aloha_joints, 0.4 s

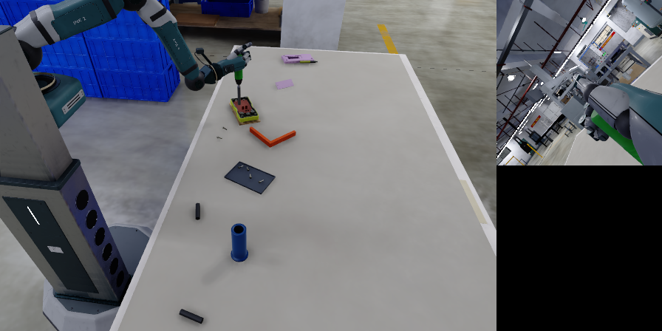R joints 51 67 92 -77 91, 536 -541 1024, 96 -24 12, -25 -97 8, 0, tips 67 94 79, 22 42 76, 5 41 74. Torso joints 710. Base. Camera -722 -729 1551, 74 10 -66, 13 -99 0
[0.895, 1.165, 1.602, -1.338, 1.583, 0.00, 0.067, 0.094, 0.079, 0.022, 0.042, 0.076, 0.005, 0.041, 0.074, 0.710, 0.000, 0.000, 0.000]

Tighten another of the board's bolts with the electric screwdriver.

[0.795, 1.234, 1.465, -1.263, 1.577, 0.00, 0.064, 0.096, 0.079, 0.022, 0.043, 0.070, 0.005, 0.043, 0.067, 0.710, 0.000, 0.000, 0.000]
